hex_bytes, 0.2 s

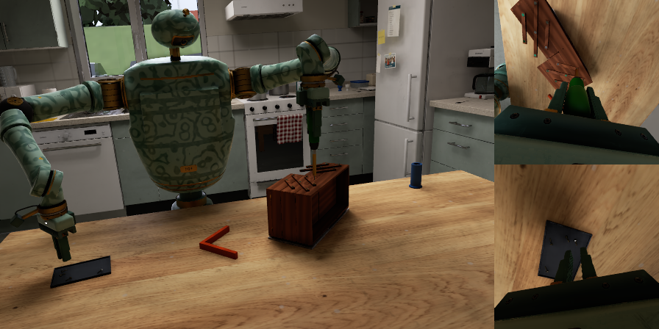R -533 488 909, 0 100 1, -78 0 62, 16. L 172 214 1026, -1 100 0, 20 0 -98, 35. Base. Camera 538, -2 28 96, 100 7 0

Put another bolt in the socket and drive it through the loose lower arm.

7FE80382D7F080680DDB8800800800800800800C6C800800800
